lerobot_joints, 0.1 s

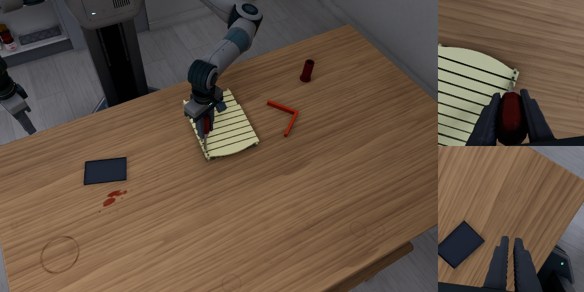R joints 112 70 -109 121 -83 88 -61, 484 -399 217, 0 0 -100, -94 -35 0, 10. L joints 79 22 -74 82 -104 99 77, 690 115 148, 2 1 -100, 35 -94 0, 32. Torso joints 678. Base. Camera 1363 -197 1133, -50 27 -82, 46 89 2
{"right_j1.pos": 111.7, "right_j2.pos": 70.2, "right_j3.pos": -108.9, "right_j4.pos": 120.7, "right_j5.pos": -82.9, "right_j6.pos": 87.7, "right_j7.pos": -61.2, "right_grip.pos": 7, "left_j1.pos": 78.6, "left_j2.pos": 22.5, "left_j3.pos": -74.2, "left_j4.pos": 81.7, "left_j5.pos": -103.5, "left_j6.pos": 99.0, "left_j7.pos": 76.8, "left_grip.pos": 25, "t1.pos": 677.9, "forward.pos": 0.0, "left.pos": 0.0, "turn_left.pos": 0.0}

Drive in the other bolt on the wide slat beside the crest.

{"right_j1.pos": 111.7, "right_j2.pos": 70.2, "right_j3.pos": -108.9, "right_j4.pos": 120.7, "right_j5.pos": -82.9, "right_j6.pos": 87.7, "right_j7.pos": -61.2, "right_grip.pos": 8, "left_j1.pos": 78.6, "left_j2.pos": 22.5, "left_j3.pos": -74.3, "left_j4.pos": 81.5, "left_j5.pos": -103.5, "left_j6.pos": 99.0, "left_j7.pos": 76.7, "left_grip.pos": 0, "t1.pos": 677.9, "forward.pos": 0.0, "left.pos": 0.1, "turn_left.pos": 0.0}
